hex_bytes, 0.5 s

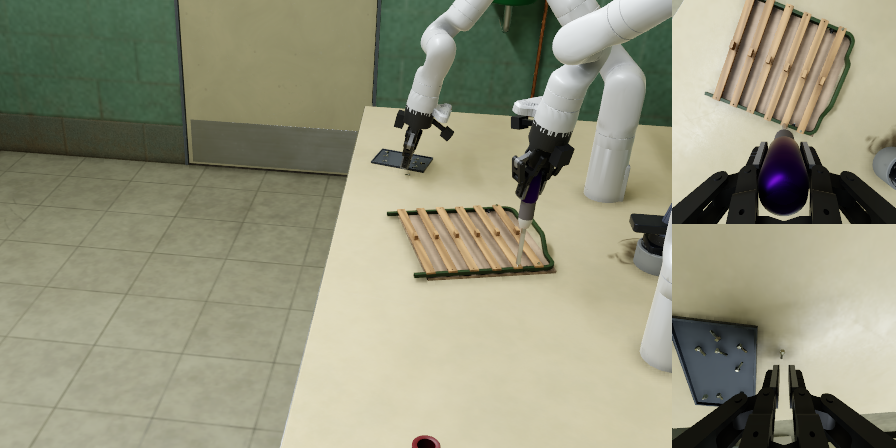R 207 836 1882, -17 98 4, -25 0 -97, 10. L 405 677 1409, -11 98 17, 86 1 50, 36. Camera 884, 1 48 88, 100 -3 0

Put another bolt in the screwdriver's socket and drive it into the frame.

80A7CF87D8457FF938E1F8137F67F7800800800FFF
